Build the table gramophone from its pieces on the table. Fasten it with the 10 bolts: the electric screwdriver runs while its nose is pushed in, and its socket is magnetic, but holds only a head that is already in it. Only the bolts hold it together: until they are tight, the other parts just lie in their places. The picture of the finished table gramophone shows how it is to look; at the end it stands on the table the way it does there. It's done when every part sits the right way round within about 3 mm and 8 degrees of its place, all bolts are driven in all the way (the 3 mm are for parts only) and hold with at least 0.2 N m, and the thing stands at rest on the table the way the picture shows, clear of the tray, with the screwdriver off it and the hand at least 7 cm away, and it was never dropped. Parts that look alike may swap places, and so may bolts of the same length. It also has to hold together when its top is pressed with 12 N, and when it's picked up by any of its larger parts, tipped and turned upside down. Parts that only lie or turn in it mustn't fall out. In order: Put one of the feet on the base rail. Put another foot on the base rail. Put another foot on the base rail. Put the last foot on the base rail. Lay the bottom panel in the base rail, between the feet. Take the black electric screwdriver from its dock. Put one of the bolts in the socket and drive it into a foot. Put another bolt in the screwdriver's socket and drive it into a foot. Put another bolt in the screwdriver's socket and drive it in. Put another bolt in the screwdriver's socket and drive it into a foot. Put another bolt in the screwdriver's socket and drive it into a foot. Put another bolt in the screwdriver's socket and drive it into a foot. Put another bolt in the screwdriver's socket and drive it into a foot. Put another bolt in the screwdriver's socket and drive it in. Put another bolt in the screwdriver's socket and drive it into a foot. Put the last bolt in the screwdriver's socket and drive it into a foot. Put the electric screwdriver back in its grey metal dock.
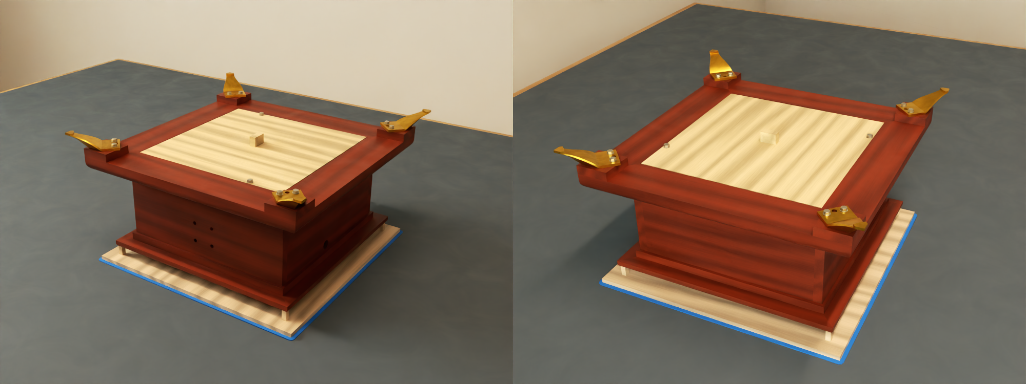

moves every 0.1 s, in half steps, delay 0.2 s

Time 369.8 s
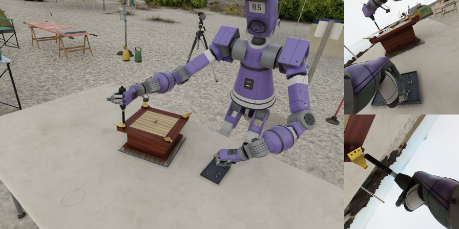C530 R440620485400509498503508400000t512550618i520532617m507541573r490538571e526615572 L579686461492598520596513475003t518466607i518440608m507457574r490460566e667628479

R500506500i502490493
R501504498
hold
R499504497i502491494
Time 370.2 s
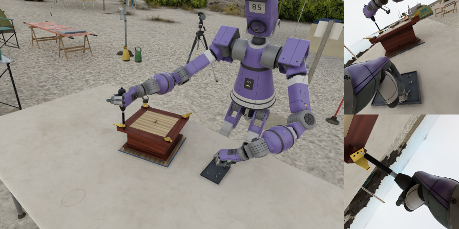C530 R440621484400509498503508400000t512550618i520534619m507541573r490538571e527616572 L579686461492598520596513475003t518466607i518440608m507457574r490460566e667628479

hold
R501502498
R503502502
hold
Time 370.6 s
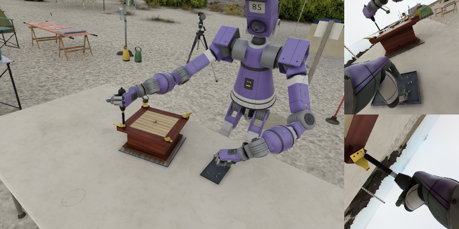C530 R440621484401510497503508400000t512550618i520532617m507541573r490538571e526615572 L580687461492598520596513475003t518466607i518440608m507457574r490460566e667628479

R501500503
R501500503
R499500502
R496498500
